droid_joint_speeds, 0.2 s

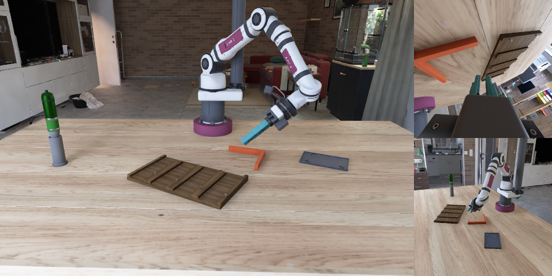R joints -40 53 89 -67 91 -21, 364 108 90, 8 -76 -64, 83 -31 47, 12. Camera 1231 17 410, -94 -3 -34, -3 100 0

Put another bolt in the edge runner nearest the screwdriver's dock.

[-0.18, -0.24, 0.18, 0.34, -0.42, 0.69, 0.72]
